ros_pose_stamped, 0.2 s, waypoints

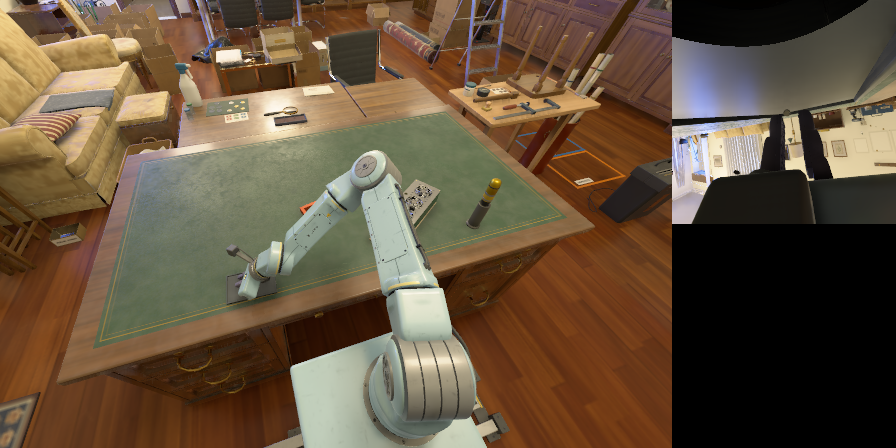R 491 314 780, 28 69 -67, -93 38 1, 14. Base. Camera 14 161 1523, 62 -20 -76, -30 -95 0
pose: {position: {x: 0.4915, y: 0.3139, z: 0.7802}, orientation: {x: -0.508, y: 0.760, z: 0.229, w: 0.334}}
gripper: {position: 0.0144}
base: {forward: 0.0000, left: 0.0000, turn_left: 0.000}

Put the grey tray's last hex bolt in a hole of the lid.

pose: {position: {x: 0.4909, y: 0.3170, z: 0.7793}, orientation: {x: -0.508, y: 0.761, z: 0.229, w: 0.334}}
base: {forward: 0.0000, left: 0.0002, turn_left: 0.000}
